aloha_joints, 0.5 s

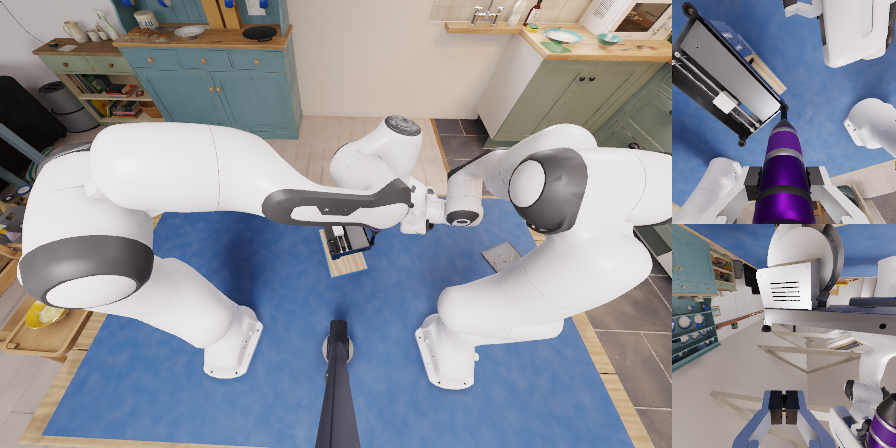R joints -2 3 0 155 96 83 23, 446 -180 223, 17 98 -8, -99 17 1, 3. L joints 35 -7 27 121 3 65 35, 300 -102 364, 1 0 -100, -42 -91 -1, 37. Camera -89 3 901, 55 2 -83, 4 -100 0
[0.611, -0.115, 0.465, 2.105, 0.048, 1.141, 0.617, 0.46, -0.036, 0.051, 0.001, 2.704, 1.670, 1.448, 0.395, 0.03]

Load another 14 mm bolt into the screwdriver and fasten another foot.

[0.611, -0.118, 0.463, 2.102, 0.052, 1.145, 0.614, 0.00, -0.036, 0.050, 0.001, 2.704, 1.670, 1.448, 0.395, 0.08]
